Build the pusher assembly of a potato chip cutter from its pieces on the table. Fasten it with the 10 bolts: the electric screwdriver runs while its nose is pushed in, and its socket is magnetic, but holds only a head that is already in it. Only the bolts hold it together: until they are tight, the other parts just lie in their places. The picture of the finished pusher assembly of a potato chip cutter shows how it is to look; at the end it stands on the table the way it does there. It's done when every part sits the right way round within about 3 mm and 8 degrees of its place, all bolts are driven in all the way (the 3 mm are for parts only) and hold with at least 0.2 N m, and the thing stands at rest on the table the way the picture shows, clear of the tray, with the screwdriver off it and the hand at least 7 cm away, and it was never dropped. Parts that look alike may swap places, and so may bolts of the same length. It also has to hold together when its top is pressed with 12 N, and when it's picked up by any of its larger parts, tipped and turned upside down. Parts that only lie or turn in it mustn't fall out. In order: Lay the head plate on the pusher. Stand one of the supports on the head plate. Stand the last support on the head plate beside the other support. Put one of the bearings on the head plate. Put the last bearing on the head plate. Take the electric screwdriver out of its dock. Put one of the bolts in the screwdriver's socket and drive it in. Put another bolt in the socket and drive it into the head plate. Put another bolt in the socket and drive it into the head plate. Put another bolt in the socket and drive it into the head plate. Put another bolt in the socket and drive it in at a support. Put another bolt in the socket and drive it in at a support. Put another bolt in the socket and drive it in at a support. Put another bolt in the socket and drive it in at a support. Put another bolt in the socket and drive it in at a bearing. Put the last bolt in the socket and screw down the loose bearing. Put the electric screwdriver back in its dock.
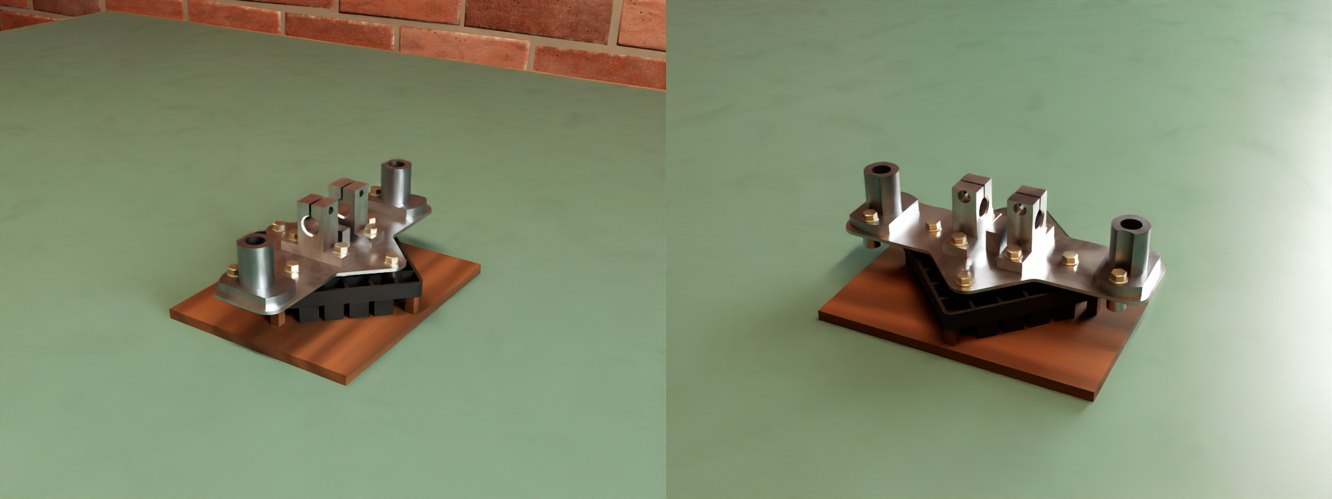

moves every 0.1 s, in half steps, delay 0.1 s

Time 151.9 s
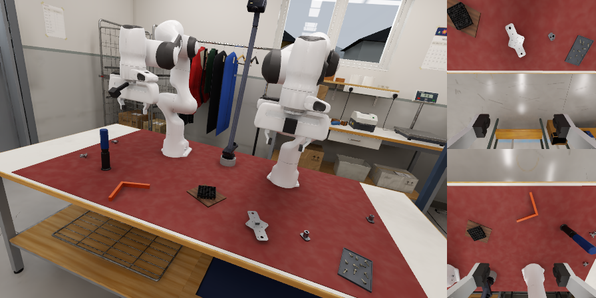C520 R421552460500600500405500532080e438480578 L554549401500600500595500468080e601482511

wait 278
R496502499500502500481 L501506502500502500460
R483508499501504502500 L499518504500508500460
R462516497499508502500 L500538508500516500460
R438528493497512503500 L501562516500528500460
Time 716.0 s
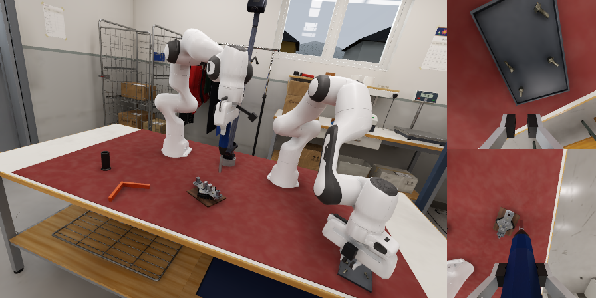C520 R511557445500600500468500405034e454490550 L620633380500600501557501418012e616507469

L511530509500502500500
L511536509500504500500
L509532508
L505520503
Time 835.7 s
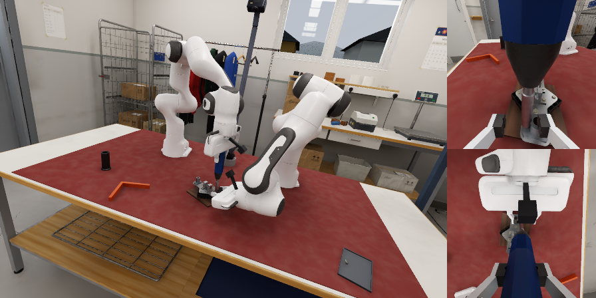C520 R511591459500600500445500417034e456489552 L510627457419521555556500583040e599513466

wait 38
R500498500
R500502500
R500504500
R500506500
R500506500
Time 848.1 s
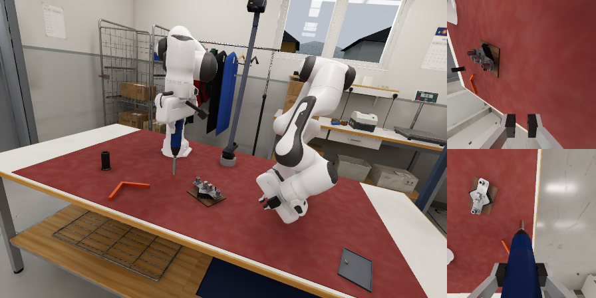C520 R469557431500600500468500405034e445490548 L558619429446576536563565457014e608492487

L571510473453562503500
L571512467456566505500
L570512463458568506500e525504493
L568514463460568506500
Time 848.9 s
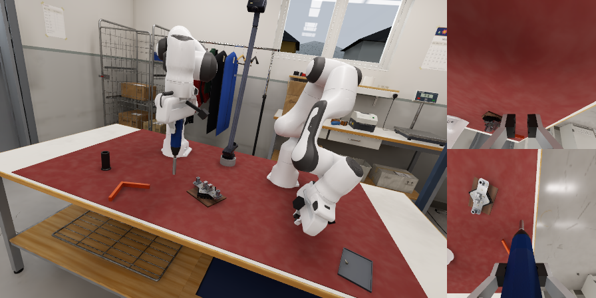C520 R469557431500600500468500405034e445490548 L586624417467592522485518403014e616493487

L567516464470574498500
L569514465472574498500
L568512463474574495500
L568514463476574495500
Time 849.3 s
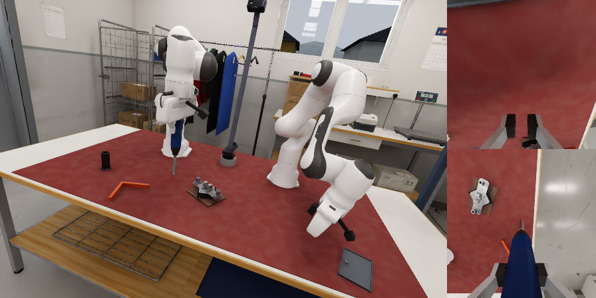C520 R469557431500600499468500405034e445490548 L602628408479597515430496429014e621495484

L568514463477576492500
L570514463481576491500
L567514464485574490500
L561512467486568489500
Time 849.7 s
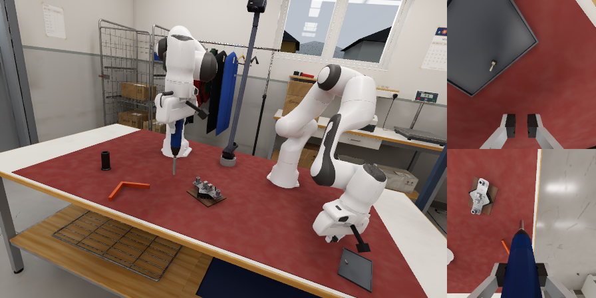C520 R469557431500600499468500405034e445490548 L617630400491599507402492480014e627499481

L550508473489556491500
L536506481491538492500
L522504489494522495500
hold
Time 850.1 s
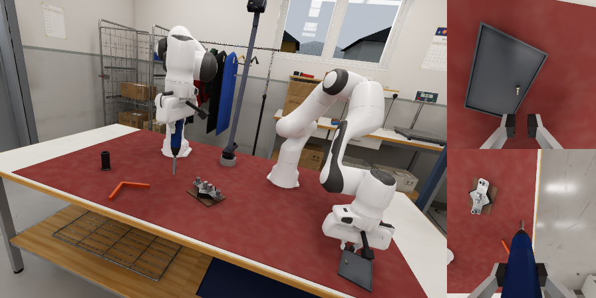C520 R469557431500600500468500405034e445490548 L628632395498600502402498520014e632502479

hold
hold
L500500500
hold
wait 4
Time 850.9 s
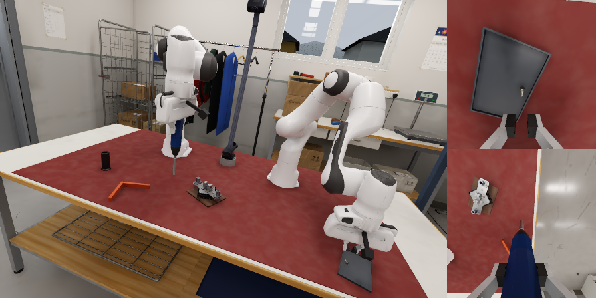C520 R469557431500600500468500405034e445490548 L629633394500600500403500526014e632503478

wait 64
L499502498500500500503
L499510496
L498522492
L497532488500500500496
L494536485
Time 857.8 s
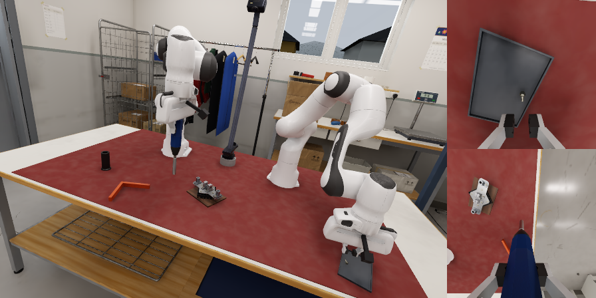C520 R469557431500600499468500405034e445490548 L629636393500600501403500526017e632504477

L497530488
L498520494
L499510498
L498508499
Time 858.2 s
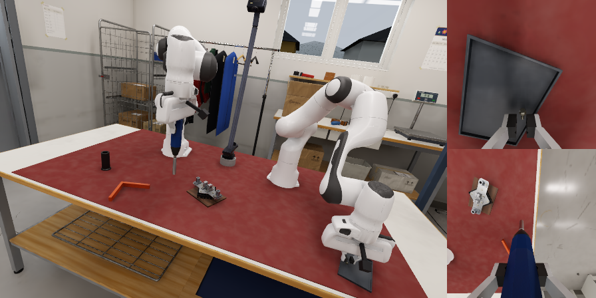C520 R469557431500600500468500405034e445490548 L629641391500600501403500526011e633509473

L500506500
hold
L500502500
hold
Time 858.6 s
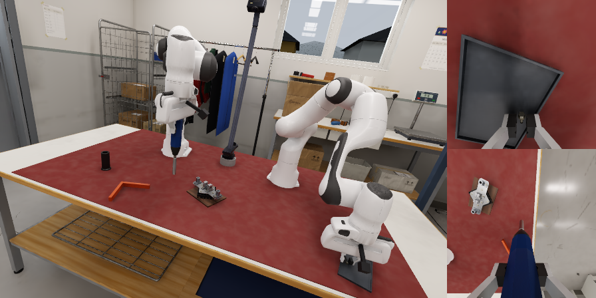C520 R469557431500600500468500405034e445490548 L628642391500600501403500526011e633510472

hold
L500500500500500500489
hold
hold
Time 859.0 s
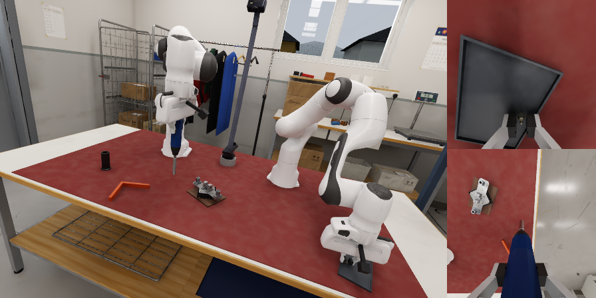C520 R469557431500600500468500405034e445490548 L628643391500600501403500526009e633510472

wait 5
L502500499
L505500496
L507500494
L508500493
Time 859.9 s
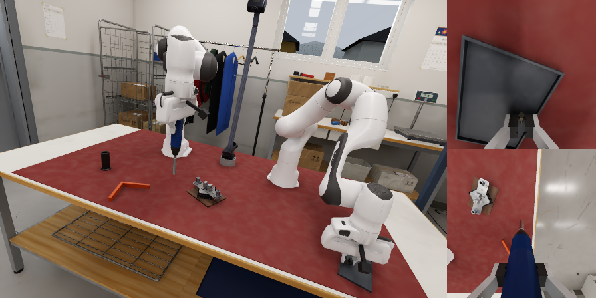C520 R469557431500600500468500405034e445490548 L629643391500600501403500526008e633510472

L508498493500500500515
L507498496500500500504
hold
hold
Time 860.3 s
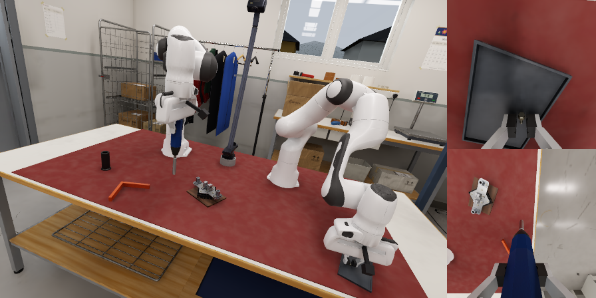C520 R469557431500600500468500405034e445490548 L630642389500600501403500526019e634511472

hold
hold
L499500498
hold
hold
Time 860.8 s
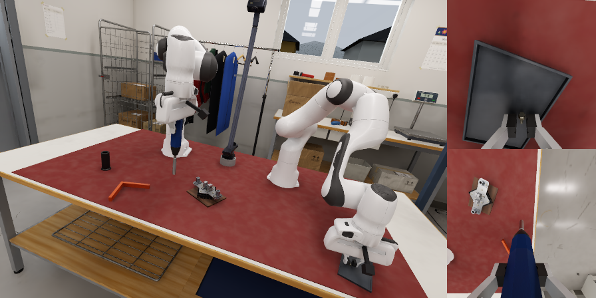C520 R469557431500600500468500405034e445490548 L630642389500600501403500526012e634511472

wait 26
L501500502
L502500506500504500500
L505500509500508500500
L505500511500512500500
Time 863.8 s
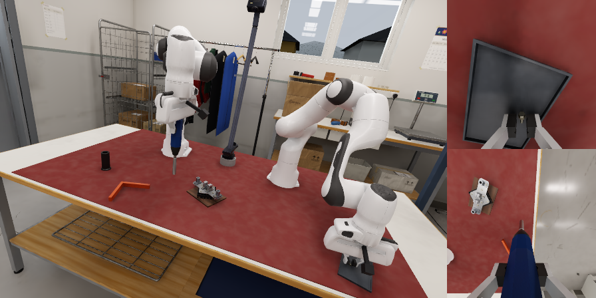C520 R469557431500600500468500405034e445490548 L631642390500600501404500528012e634511472

L503502512500512500500
L502504508
L503504503500502500500
L500504500
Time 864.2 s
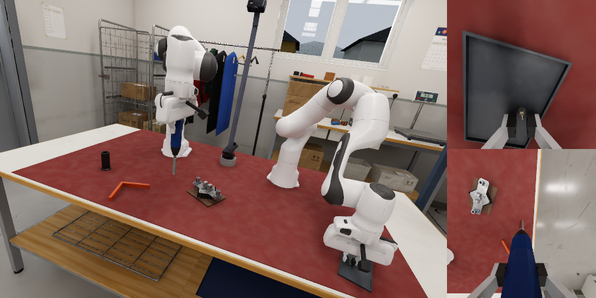C520 R469557431500600500468500405034e445490548 L631643392500600500406500534012e635510473

hold
hold
L500500500500500500488
hold
hold
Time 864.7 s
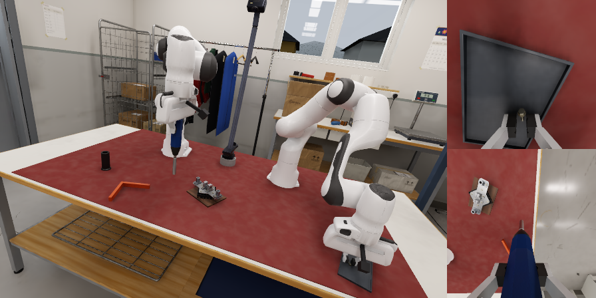C520 R469557431500600500468500405034e445490548 L631643392500600501406500534012e635510472

hold
hold
hold
hold
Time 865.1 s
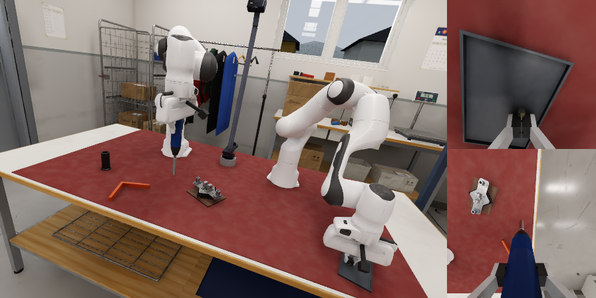C520 R469557431500600500468500405034e445490548 L631643392500600501406500534002e635510472

L500496500
L500492500
L500476500
L500460500
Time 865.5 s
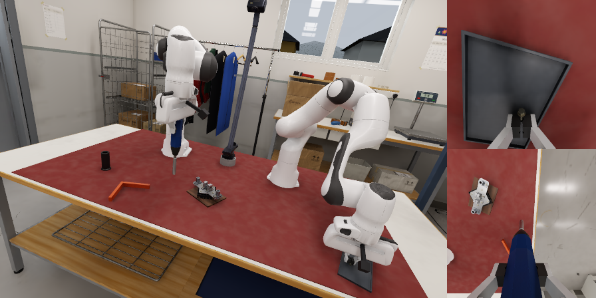C520 R469557431500600500468500405034e445490548 L631643392500600500406500534002e635510473

L502452499
L502462499
L502478499
hold
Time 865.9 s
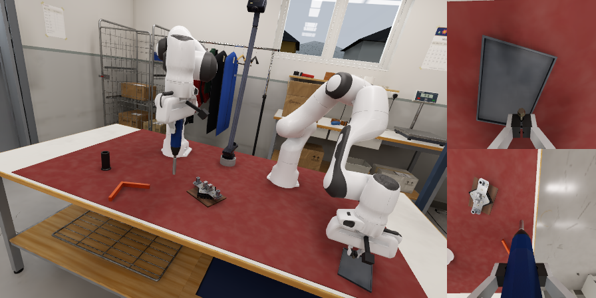C520 R469557431500600500468500405034e445490548 L631634392500600500406500534002e634505477

hold
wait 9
L498500501
L492498502501492502500
L485496506503482503500
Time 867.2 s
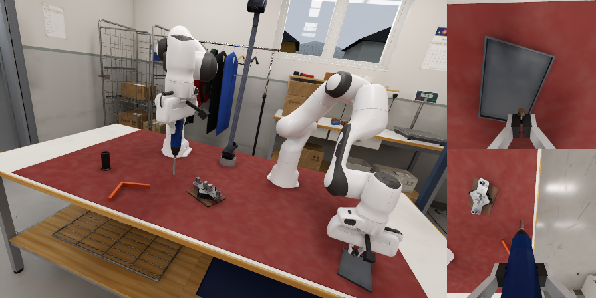C520 R469557431500600500468500405034e445490548 L631633392500600501406499533002e634504477

L472492512506464507500
L459490518509448510500
L450486523514436513500
L447484524518428511500
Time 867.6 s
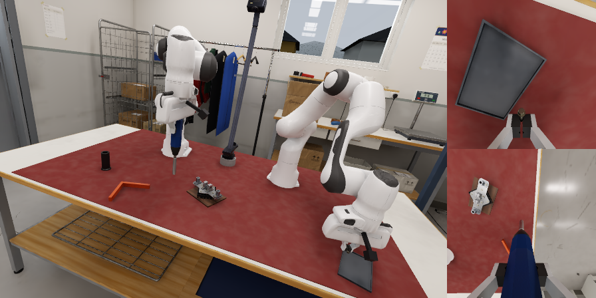C520 R469557431500600500468500405034e445490548 L624632395493600505400493502002e632503478

L445482525520424511500
L441484526522424510500
L443484525526426509500
L441486526529426508500
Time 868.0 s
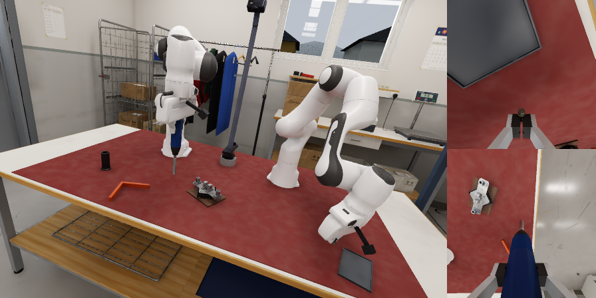C520 R469557431500600500468500405034e445490548 L612628400480597512416490447002e628499480

L443484525531426506500
L443486527533428505500
L445484525534430503500
L443484525538430501500
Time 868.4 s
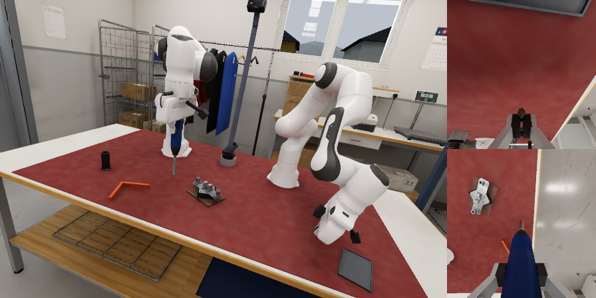C520 R469557431500600500468500405034e445490548 L602625405469593519452502413002e624497482

L443484525540430501500
L443486527541432498500
L443486527543434498500
L443486525547436497500
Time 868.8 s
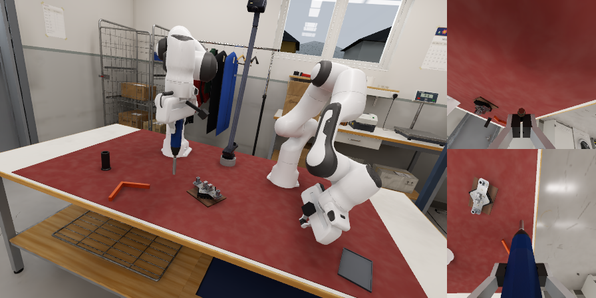C520 R469557431500600500468500405034e445490548 L588622411456586527508533406002e620496483

L445486525548436494500
L443484525550438494500
L441484526552440493500
L437486527554444492500
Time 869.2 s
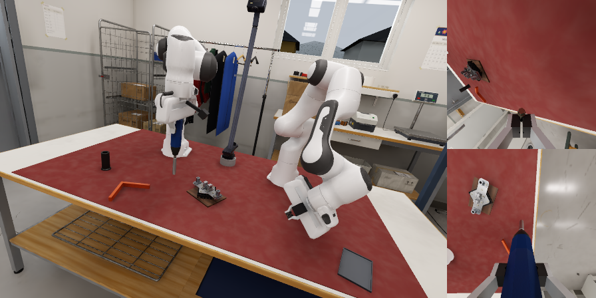C520 R469557431500600500468500405034e445490548 L575618416445577533549561438002e616495483

L432488530558448493500
L427492534561448495500
R509498504 L423494535563452494500
R523500508 L419494536565456495500
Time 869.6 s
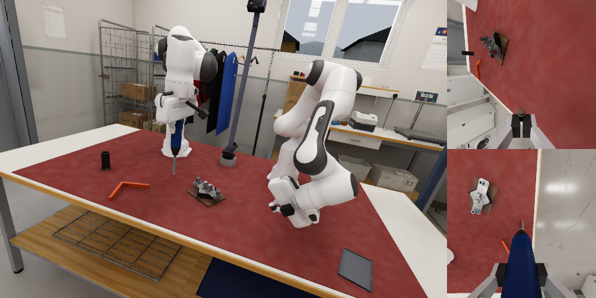C520 R469557431500600500468500405034e445490548 L560616422434564540567574493002e613496482

R548502515 L417492537567458495500
R567502522 L417492537569460492500
R586504529 L417492537572466491500
R593504533 L416494535572470491500
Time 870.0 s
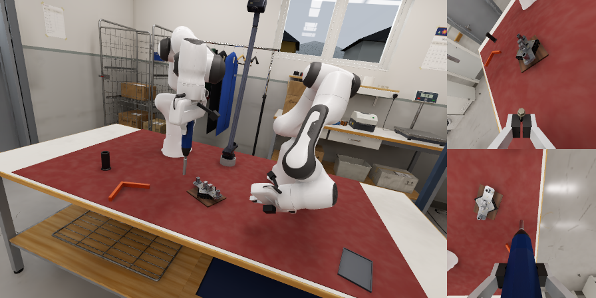C520 R480558435500600499468500405034e447489549 L543615430424545546564559549002e610499478

R599506533 L418496534572472489500
R599504531 L421498536572476489500
R592510529 L425500537562482490500
R575512522 L430498537548490494500
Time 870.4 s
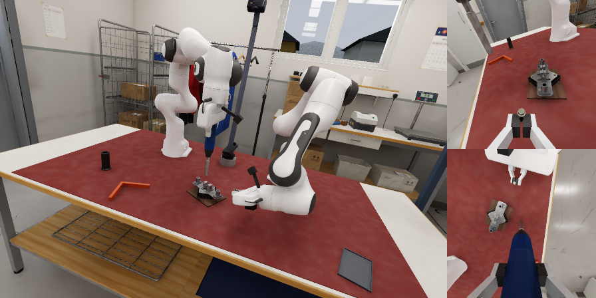C520 R501559442500600500468500405034e451489551 L525614437417525550555517582002e607504473

R552516514 L437498533528494496500
R530518510 L448502530514496498500
R512518505 L463502523
R505512503 L477502515
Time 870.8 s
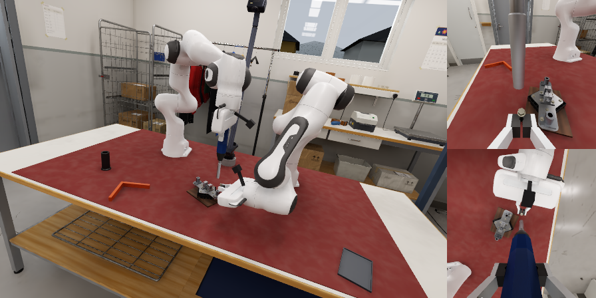C520 R510563445500600500468500405034e454491550 L513614444416517551552500586002e603507470

L489500505
R500500500
hold
L501500502
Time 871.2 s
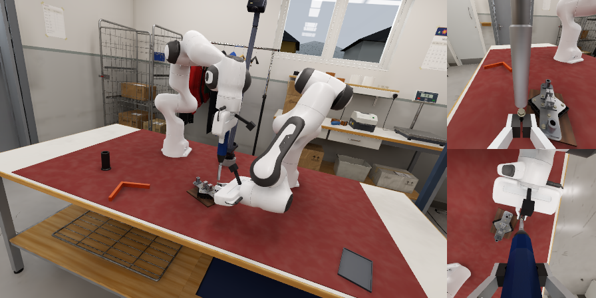C520 R511565445500600500468500405034e455491549 L510614445416518551551500586002e601507470

hold
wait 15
R500500500
R501502502
R501508502e507500502
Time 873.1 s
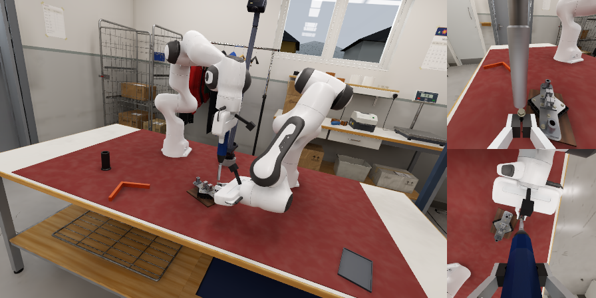C520 R511565445500600500468500405034e455491549 L510614445416518551551500586002e601507470

R501512502
R501514502 L500498500
R500512500
R500510500
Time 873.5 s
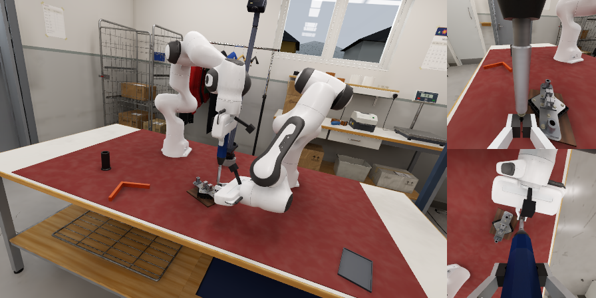C520 R511568445500600500468500405034e456491549 L510614445416518551551500586002e601507470

R500510500
R500512500
R500512500
hold
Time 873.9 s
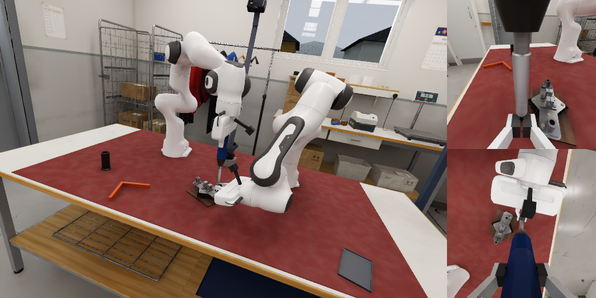C520 R511569445500600500468500405034e456491549 L511614445416518551551500586002e601507470

hold
R498502501
R498500501
R500498500
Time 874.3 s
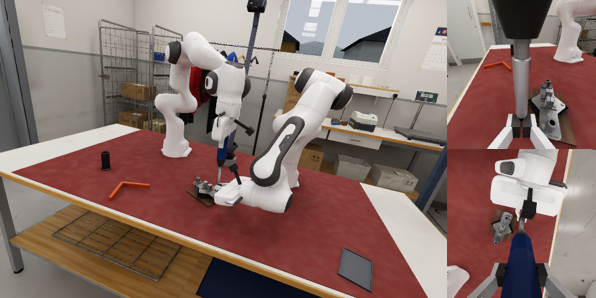C520 R511570445500600500468500405034e456491549 L510614445416518551551500586002e601507470

R500500500
hold
hold
hold
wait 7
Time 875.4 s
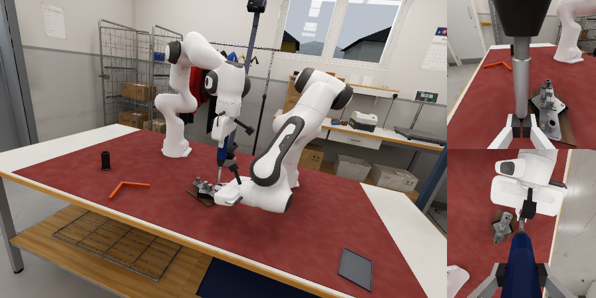C520 R511569445500600500468500405034e456491549 L510614445416518551551500586002e601507470

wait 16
L500500500500500500515
L500500500500500500512
hold
hold
hold
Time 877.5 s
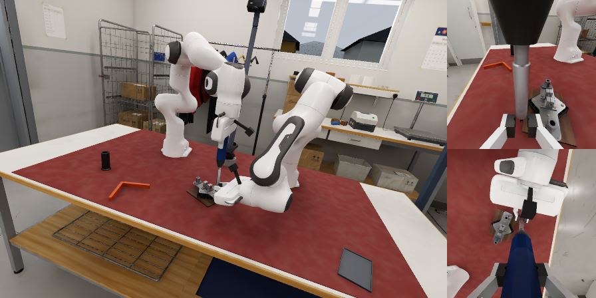C520 R511570445500600500468500405034e456491549 L510614445416518551551500586014e601507470

hold
hold
R498496501
R495496504 L501500498
R483498513500502500500 L507500496
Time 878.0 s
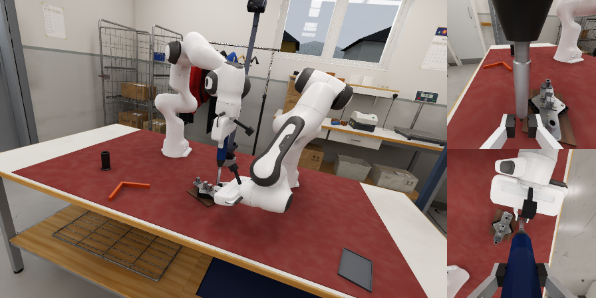C520 R511570445500600500468500405034e456491549 L510614445416518551551500586014e601507470

R474498524500504500500 L511500495498502499500
R459500545500510500500 L503504503494508493500
R450502565502516499500 L488506516488516487540
R444506579500518500500 L466508539482528480540
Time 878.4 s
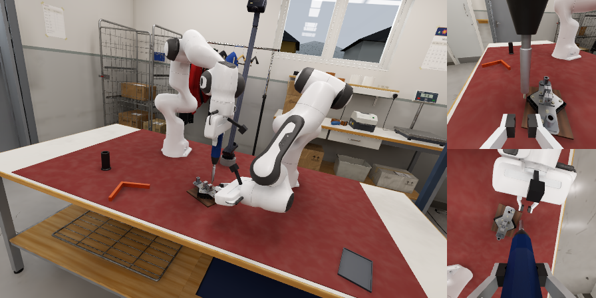C520 R504570453500600499463500407034e453488555 L511615446418522553555501584014e601506470

R443508590500520500500 L447510555479534477540
R446510593502520499500 L435514569481538478540
R449508588502516499500 L433520570484536482531
R455516574502512501500 L439522564490526486500
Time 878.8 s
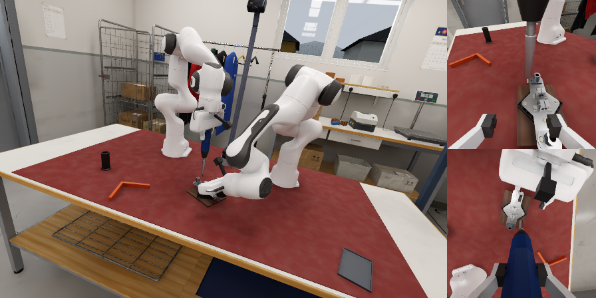C520 R492573471501600499450500413034e446481572 L500617457438541567574501567070e591505474

R463524559501510502500 L448524557493516492500
R478538538502506501500 L463524544497508497500
R489542518 L473522537
R496546507 L485518519
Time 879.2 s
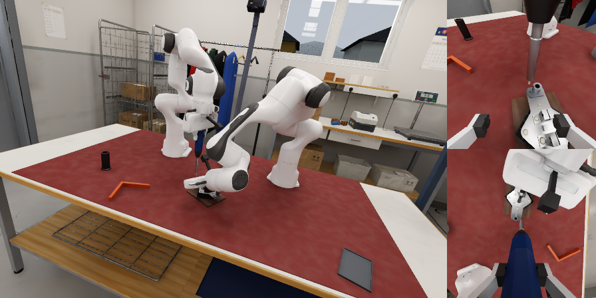C520 R485579482501600499445500417034e442480583 L490622468449546572581499558080e582508475

R501540502 L491510511
R502530501
R502516499
R500506500 L500500500
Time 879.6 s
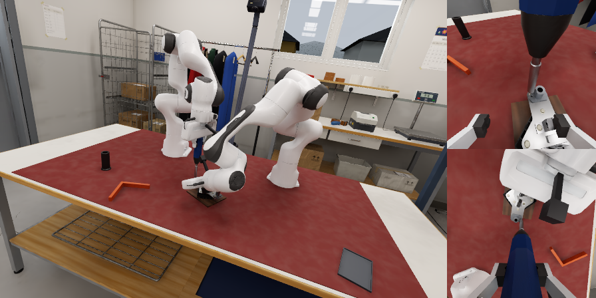C520 R485587482500600500445500417034e443480579 L488624470449546572581500558080e581510474

R500500500
hold
hold
hold
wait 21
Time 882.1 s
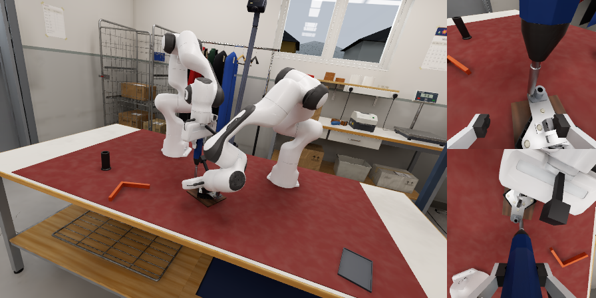C520 R485588482501600500445500416034e443480578 L488624470448546572581500558080e581510474

hold
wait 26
L499502498
R502500501
R503502503 L499504498
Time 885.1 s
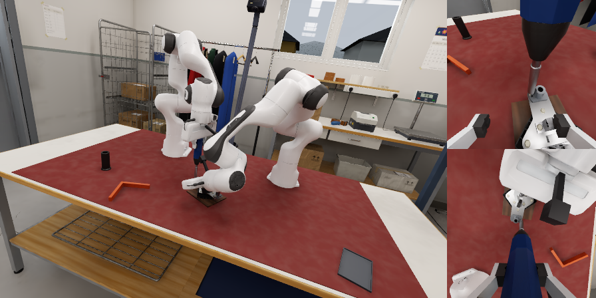C520 R485588482501600500445500416034e444480578 L488624470448547572581500558080e581510474

R504506505 L500506500
R503506503 L500506500
R502508501 L500504500
R499506498 L500504500
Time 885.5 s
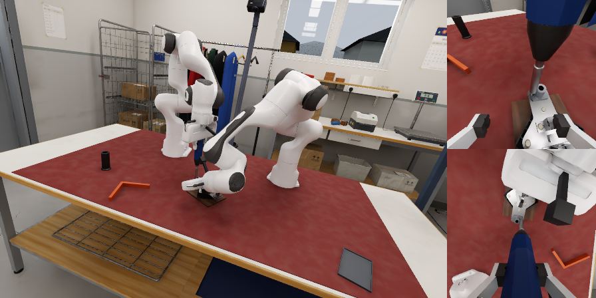C520 R486590483500600500445500416034e444480578 L488625470448546572581500558080e580510473

R498504499 L500504500
L500504500
hold
R500498500 L500504500
hold
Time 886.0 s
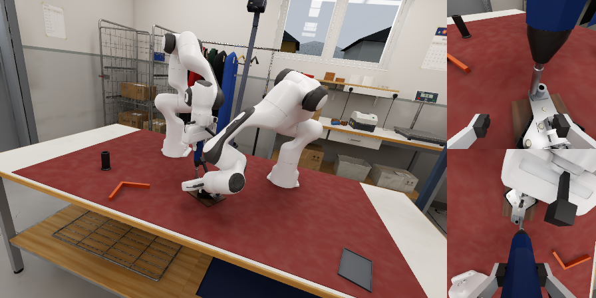C520 R486591483501600500445500416034e444480577 L488626470449546572581499558080e580511473

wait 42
R500498500
R501500502
R501504502
R501506502
R501508502
